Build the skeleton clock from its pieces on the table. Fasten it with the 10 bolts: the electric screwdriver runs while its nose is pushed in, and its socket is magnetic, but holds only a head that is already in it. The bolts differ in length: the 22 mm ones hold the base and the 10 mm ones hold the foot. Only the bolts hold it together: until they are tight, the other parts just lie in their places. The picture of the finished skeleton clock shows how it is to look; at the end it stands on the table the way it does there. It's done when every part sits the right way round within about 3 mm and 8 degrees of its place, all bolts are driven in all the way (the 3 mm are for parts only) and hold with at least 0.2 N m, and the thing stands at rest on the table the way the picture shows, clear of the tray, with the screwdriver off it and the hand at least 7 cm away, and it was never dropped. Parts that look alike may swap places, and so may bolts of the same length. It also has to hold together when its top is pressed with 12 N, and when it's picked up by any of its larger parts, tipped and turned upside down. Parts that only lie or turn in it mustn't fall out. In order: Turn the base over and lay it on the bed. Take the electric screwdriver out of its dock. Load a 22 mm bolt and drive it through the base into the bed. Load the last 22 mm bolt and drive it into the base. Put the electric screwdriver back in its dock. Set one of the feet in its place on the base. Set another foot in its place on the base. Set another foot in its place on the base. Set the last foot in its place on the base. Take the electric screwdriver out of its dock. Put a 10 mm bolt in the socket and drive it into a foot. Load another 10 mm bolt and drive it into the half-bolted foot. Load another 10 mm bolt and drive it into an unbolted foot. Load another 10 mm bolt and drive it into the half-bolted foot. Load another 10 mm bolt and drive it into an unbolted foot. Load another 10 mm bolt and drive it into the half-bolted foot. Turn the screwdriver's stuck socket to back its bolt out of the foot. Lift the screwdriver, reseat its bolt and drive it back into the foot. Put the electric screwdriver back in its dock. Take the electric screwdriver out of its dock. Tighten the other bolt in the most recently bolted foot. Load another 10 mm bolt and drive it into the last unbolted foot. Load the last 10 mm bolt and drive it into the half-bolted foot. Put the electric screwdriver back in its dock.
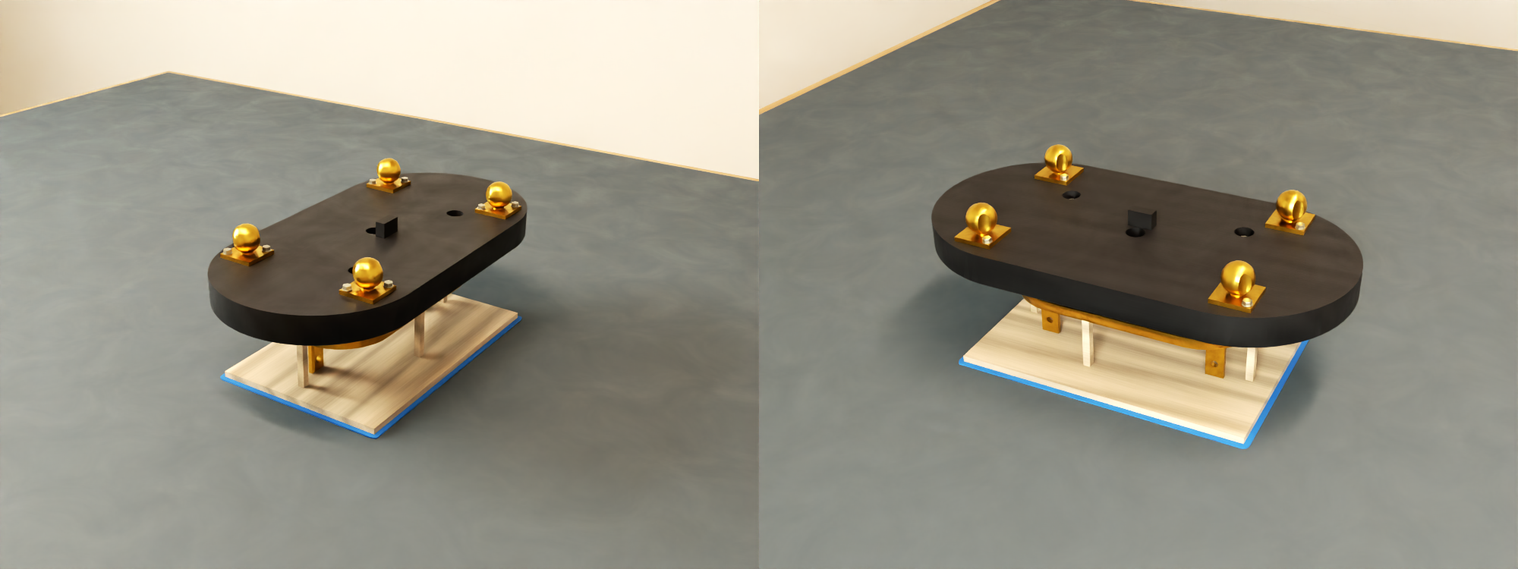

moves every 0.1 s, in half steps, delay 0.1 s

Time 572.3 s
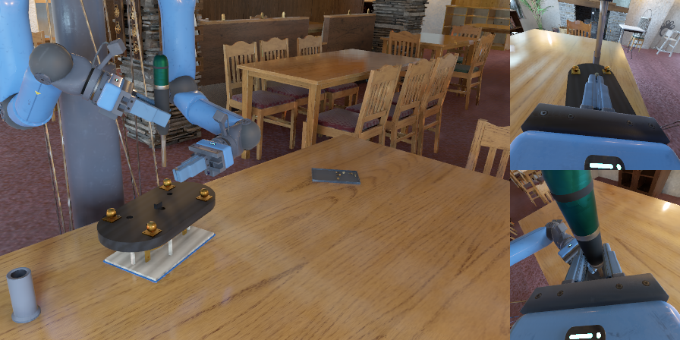C523 R459564479587546516517501402030e364574526 L461598485436517425424504565002e450574591

L478498473
L487498484
L495498497500500500500
hold
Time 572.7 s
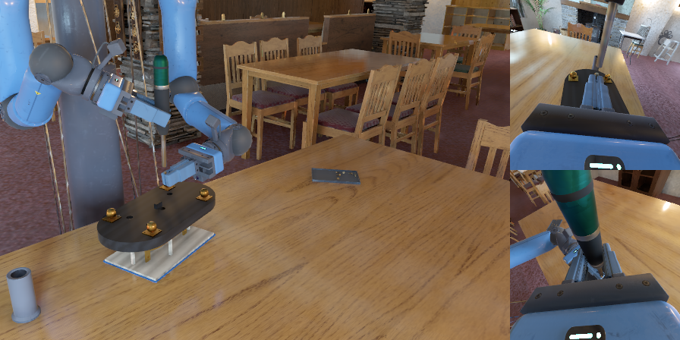C523 R459564479587546516517501402030e364574526 L456597479437515424423500564002e451574589

L500500502
hold
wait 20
R500500500
R500504500
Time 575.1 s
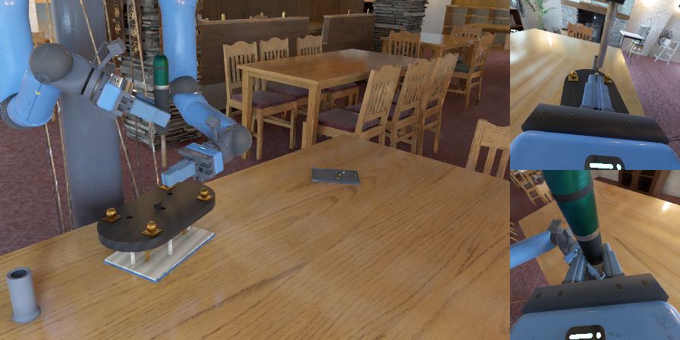C523 R459564479587546516517501402030e364574526 L456597479437515424423499564002e451574589

R500506502
R500506502
R500506500 L500498500
R498504500
